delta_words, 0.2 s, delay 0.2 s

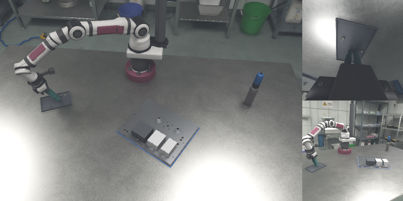R -474 947 837, 30 94 16, -45 0 89, 6. Camera 965, 0 76 65, 100 0 0

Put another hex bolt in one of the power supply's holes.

R right 11 up 22 near 5 tipaway 0 close 6
